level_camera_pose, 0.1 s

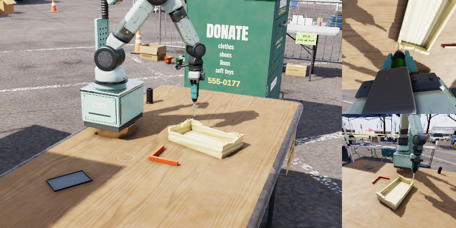R 126 578 1894, 1 100 -1, -25 0 -97, 33. Camera 770, 1 34 94, 100 -2 0
R532644723501600499475500403033

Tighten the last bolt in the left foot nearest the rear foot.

R531645724501600499475500403000
